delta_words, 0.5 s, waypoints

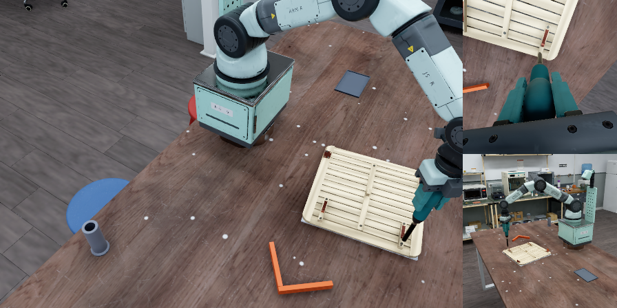R 433 694 499, 0 100 0, 100 0 8, 34. Camera 903, 0 73 68, 100 0 0

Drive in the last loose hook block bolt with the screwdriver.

R left 1 down 6 near 1 tipaway 0 close 34
